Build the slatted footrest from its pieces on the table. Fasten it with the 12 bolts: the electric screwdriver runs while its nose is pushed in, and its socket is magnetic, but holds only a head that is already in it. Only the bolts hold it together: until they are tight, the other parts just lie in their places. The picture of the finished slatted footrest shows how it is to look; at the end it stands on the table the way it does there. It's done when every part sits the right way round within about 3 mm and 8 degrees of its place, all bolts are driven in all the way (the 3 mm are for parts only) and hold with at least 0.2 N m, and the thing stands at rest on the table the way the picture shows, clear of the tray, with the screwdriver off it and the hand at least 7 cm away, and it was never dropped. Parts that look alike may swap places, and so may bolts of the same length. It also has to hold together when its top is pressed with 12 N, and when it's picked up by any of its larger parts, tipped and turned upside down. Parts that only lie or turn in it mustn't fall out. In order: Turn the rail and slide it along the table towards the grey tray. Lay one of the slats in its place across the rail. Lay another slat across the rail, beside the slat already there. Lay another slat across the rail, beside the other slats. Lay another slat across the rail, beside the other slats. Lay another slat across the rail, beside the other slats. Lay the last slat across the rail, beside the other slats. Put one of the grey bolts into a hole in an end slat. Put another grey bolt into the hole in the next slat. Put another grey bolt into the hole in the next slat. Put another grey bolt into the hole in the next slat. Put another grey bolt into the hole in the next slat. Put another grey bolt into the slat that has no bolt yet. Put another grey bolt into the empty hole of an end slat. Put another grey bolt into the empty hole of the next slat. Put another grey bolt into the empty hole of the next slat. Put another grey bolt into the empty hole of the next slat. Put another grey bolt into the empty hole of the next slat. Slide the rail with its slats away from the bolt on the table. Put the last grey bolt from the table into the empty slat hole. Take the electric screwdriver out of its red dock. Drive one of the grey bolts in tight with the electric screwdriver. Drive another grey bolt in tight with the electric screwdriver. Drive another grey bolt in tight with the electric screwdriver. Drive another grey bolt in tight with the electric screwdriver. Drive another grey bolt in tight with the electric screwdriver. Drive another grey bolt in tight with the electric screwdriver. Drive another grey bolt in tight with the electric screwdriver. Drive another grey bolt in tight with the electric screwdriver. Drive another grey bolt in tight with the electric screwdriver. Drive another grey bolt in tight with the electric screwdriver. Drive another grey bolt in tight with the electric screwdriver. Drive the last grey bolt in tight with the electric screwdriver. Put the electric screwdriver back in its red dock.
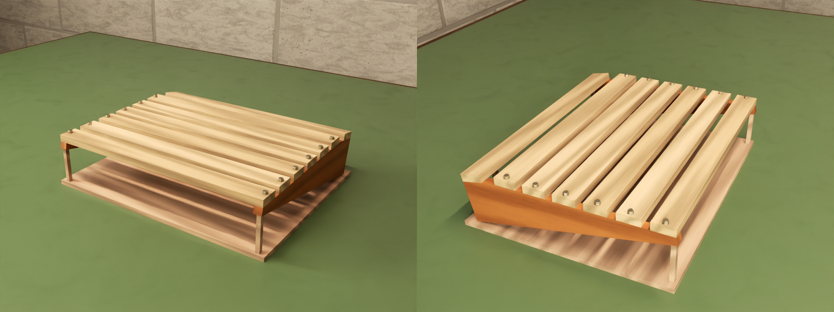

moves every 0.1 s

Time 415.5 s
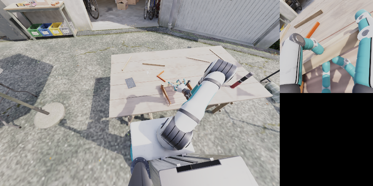C558 R600705403480539590508592462025t500478632i589471645m513515632r488515632l411471645e594583325 E492558

R500505499t500504497m500497498r500497498
R500503498t500499500m500499500r500499500
R499503497m501500500r500501500
R500503497m501501500r499501500
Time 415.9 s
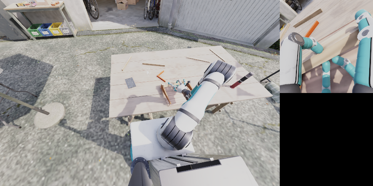C558 R600707403480538590508592462027t500475633i589471645m513515632r488515632l411471645e595585326 E492558

R500503496499500500500
R500502494497500500500t500501499
R500501492494500499500t500499499m502503500r498503500
R501501491492500498500t500496499i506499497m504506500r495507500l495499497
